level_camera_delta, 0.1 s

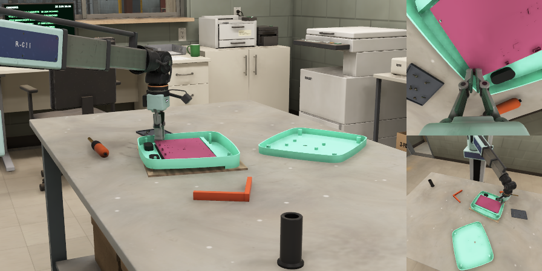R -142 427 1793, 0 100 1, -25 1 -97, 5. Base. Camera 473, 0 23 97, 100 1 0

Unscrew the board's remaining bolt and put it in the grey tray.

R502500500498440500497 B500500500
